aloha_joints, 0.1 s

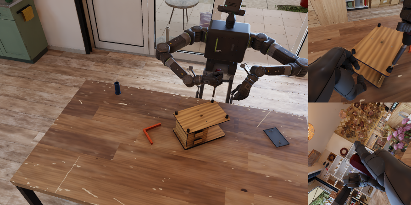R joints 88 39 -99 92 32 48 151, 442 11 1156, -63 72 29, 77 63 11, 0, tips 67 96 77, 21 34 81, 5 28 67, -11 27 62, -27 37 71. L joints 82 55 -81 123 55 -52 90, 466 87 991, 1 -58 -82, -100 -1 0, 5, tips 17 -33 107, 18 -62 108, 6 -43 74, -10 -40 66, -21 -39 60. Torso joints 284. Base. Camera 1743 -56 2065, -70 -20 -69, -27 96 -1
[1.431, 0.963, -1.422, 2.150, 0.967, -0.908, 1.567, 0.05, 0.017, -0.033, 0.107, 0.018, -0.062, 0.108, 0.006, -0.043, 0.074, -0.010, -0.040, 0.066, -0.021, -0.039, 0.060, 1.536, 0.687, -1.725, 1.603, 0.554, 0.846, 2.643, 0.00, 0.067, 0.096, 0.077, 0.021, 0.034, 0.081, 0.005, 0.028, 0.067, -0.011, 0.027, 0.062, -0.027, 0.037, 0.071, 0.284, 0.000, 0.000, 0.000]

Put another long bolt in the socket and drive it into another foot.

[1.431, 0.963, -1.422, 2.150, 0.967, -0.908, 1.567, 0.05, 0.017, -0.033, 0.107, 0.018, -0.062, 0.108, 0.006, -0.043, 0.075, -0.010, -0.041, 0.066, -0.021, -0.039, 0.060, 1.532, 0.685, -1.727, 1.602, 0.549, 0.847, 2.637, 0.00, 0.064, 0.095, 0.080, 0.021, 0.033, 0.075, 0.005, 0.030, 0.061, -0.011, 0.028, 0.057, -0.027, 0.038, 0.069, 0.284, 0.000, 0.000, 0.000]
